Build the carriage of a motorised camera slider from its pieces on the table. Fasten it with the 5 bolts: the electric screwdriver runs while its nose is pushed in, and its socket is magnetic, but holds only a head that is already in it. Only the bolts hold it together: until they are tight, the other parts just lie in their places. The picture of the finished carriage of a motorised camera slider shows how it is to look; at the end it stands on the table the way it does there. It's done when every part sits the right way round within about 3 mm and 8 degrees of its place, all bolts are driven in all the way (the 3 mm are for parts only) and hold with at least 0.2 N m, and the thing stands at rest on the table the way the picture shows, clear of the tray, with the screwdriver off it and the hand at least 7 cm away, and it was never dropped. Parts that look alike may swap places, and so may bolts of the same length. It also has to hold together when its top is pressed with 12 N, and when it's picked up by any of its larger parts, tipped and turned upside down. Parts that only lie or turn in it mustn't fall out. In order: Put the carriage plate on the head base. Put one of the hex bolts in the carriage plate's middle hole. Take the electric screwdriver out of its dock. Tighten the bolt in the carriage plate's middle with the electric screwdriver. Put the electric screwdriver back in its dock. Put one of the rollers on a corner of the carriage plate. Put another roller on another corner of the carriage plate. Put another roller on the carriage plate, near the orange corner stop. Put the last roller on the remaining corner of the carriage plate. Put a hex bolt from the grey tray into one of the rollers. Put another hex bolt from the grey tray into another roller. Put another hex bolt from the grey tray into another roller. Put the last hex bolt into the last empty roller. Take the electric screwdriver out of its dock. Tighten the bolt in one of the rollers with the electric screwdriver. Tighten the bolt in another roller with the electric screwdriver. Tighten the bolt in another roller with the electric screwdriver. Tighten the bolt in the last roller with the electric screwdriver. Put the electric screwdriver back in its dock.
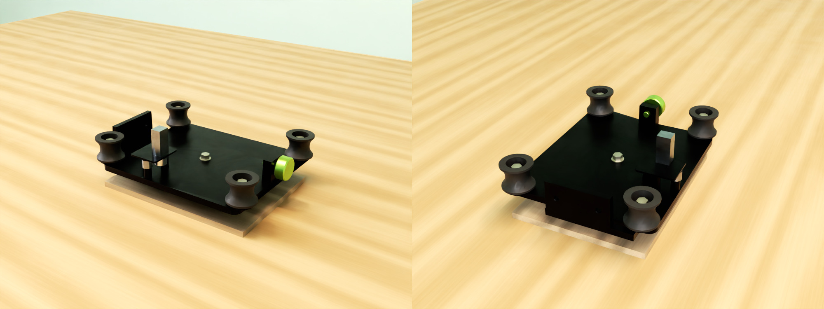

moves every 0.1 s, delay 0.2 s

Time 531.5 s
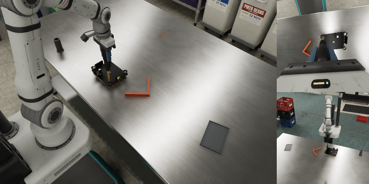C549 R466679455500600501437499577034e428566388

hold
hold
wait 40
R500497500
R500495500
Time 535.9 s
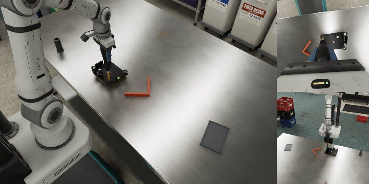C549 R466679455500600501437499577034e428566388

R500491500
R500487500
R500481500
R500477500
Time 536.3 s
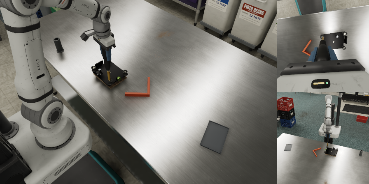C549 R466677455500600501437499577034e427566387

R500475500
R500477500
R500482500
R500488500
